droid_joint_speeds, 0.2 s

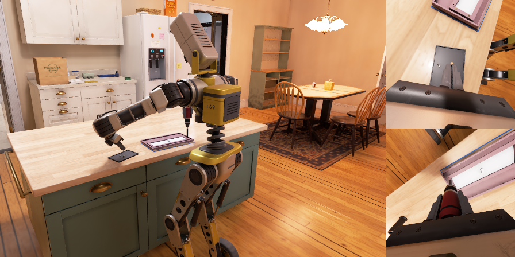R joints 76 67 -81 120 -96 90 -97, 371 -269 173, -1 0 -100, 50 87 0, 35. L joints 52 49 -70 80 -75 61 -74, 470 184 55, 0 -61 -79, -100 1 0, 2. Torso joints 424. Base. Camera -730 1027 620, 60 -74 -30, -77 -63 2

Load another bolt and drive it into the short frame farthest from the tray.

[0.00, 0.02, 0.00, 0.03, 0.00, 0.00, 0.01, 1.00, 0.00, 0.00, 0.00, 0.00, 0.00, 0.00, 0.00, 1.00, 0.000, 0.000, 0.000, 0.00]
